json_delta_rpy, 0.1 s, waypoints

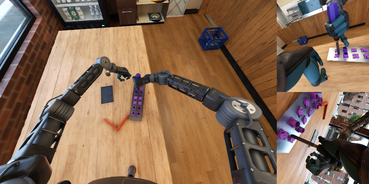R 591 90 133, 59 74 -32, -79 61 -5, 0, tips 66 95 79, 21 30 72, 5 27 64, -12 29 63. L 604 158 60, -22 -13 -97, -53 85 0, 3, tips 18 -34 107, 18 -60 108, 6 -43 74, -10 -40 66. Base. Head 7 66. Camera 220 7 711, 41 5 -91, 12 -99 0

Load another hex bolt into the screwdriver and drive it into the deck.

{"right": {"position": {"x": 0.8, "y": -0.5, "z": -1.6}, "rotation": {"roll": 0.2, "pitch": 0.2, "yaw": 0.0}, "thumb": {"thumb_x": -1.8, "thumb_y": 0.7, "thumb_z": 0.6}, "index": {"index_x": 0.2, "index_y": -0.1, "index_z": -5.2}, "middle": {"middle_x": 0.1, "middle_y": 2.6, "middle_z": -3.9}, "ring": {"ring_x": 0.1, "ring_y": 3.3, "ring_z": -4.9}}, "left": {"position": {"x": -0.6, "y": -0.1, "z": -0.3}, "rotation": {"roll": -0.1, "pitch": 0.2, "yaw": 0.3}, "grip": 0.02, "thumb": {"thumb_x": 0.1, "thumb_y": 0.0, "thumb_z": 0.4}, "index": {"index_x": -0.1, "index_y": 0.1, "index_z": 0.0}, "middle": {"middle_x": -0.3, "middle_y": -0.5, "middle_z": -0.6}, "ring": {"ring_x": 0.0, "ring_y": 0.0, "ring_z": 0.1}}, "base": {"forward": 0.0, "left": -0.1, "turn_left": 0.0}, "head": {"pan": -0.6, "tilt": 0.0}}
